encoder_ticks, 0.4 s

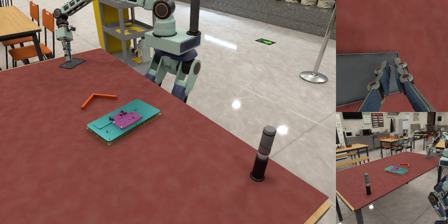R joints 66 73 10 48 21 79 -11, 433 -457 51, 31 49 -82, 76 39 52, 11. Torso joints 332. Base. Camera 1185 1017 671, -63 -54 -56, -65 76 -1
2798,2874,2161,2589,2291,2950,1924,11,332,0,0,2048

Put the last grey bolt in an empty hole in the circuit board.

2823,2885,2169,2596,2332,2949,1978,28,332,0,0,2048
